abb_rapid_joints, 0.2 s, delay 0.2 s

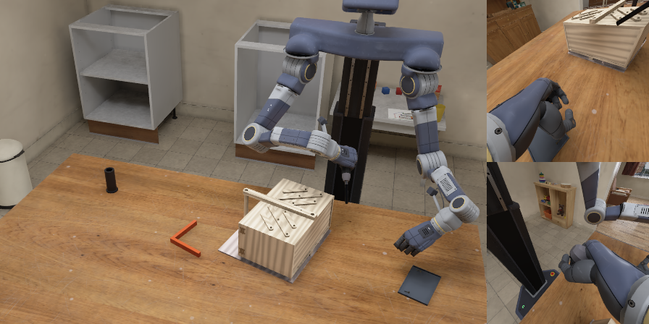R joints 30 40 -76 101 91 -99 -29, 225 -3 223, -54 -14 -83, -31 95 4, 0, tips 35 64 103, 20 38 67, 5 37 67, -9 33 63, -22 31 61. L joints 45 28 -30 67 57 -93 -52, 460 243 87, -30 -30 -91, -71 71 0, 3, tips 18 -33 106, 18 -60 108, 6 -43 74, -10 -40 66, -22 -39 59. Torso joints 652. Base. Camera 1864 80 1230, -81 -23 -53, -28 96 2
T_ROB_R: MoveAbsJ [29.5,39.9,-75.6,100.6,91.3,-98.7,-28.9], vmax, fine, tool0;
T_ROB_R: g_MoveTo 0.0;
T_ROB_R: Set_thumb [35.0,64.1,102.6];
T_ROB_R: Set_index [20.2,38.4,66.9];
T_ROB_R: Set_middle [5.4,37.1,67.0];
T_ROB_R: Set_ring [-9.4,33.1,62.9];
T_ROB_R: Set_little [-21.9,31.2,60.5];
T_ROB_L: MoveAbsJ [45.5,28.2,-30.5,67.2,57.4,-92.6,-52.3], vmax, fine, tool0;
T_ROB_L: g_MoveTo 3.3;
T_ROB_L: Set_thumb [17.9,-33.4,106.0];
T_ROB_L: Set_index [18.2,-60.3,107.7];
T_ROB_L: Set_middle [6.5,-43.2,74.2];
T_ROB_L: Set_ring [-10.0,-40.2,66.0];
T_ROB_L: Set_little [-21.6,-38.8,59.2];
Set_torso [651.9];
Set_base [0.0,0.0,0.0];

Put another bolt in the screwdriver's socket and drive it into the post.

T_ROB_R: MoveAbsJ [29.1,36.8,-85.9,97.2,80.8,-95.9,-52.7], vmax, fine, tool0;
T_ROB_R: Set_thumb [34.1,64.4,102.2];
T_ROB_R: Set_index [20.2,45.4,59.8];
T_ROB_R: Set_middle [5.1,44.1,59.9];
T_ROB_R: Set_ring [-10.5,43.0,53.6];
T_ROB_R: Set_little [-20.8,39.2,47.5];
T_ROB_L: Set_thumb [17.9,-33.7,106.2];
T_ROB_L: Set_index [18.3,-59.3,107.7];
T_ROB_L: Set_middle [6.5,-43.1,73.6];
T_ROB_L: Set_little [-21.4,-38.8,59.2];
Set_base [0.0,-0.1,0.0];
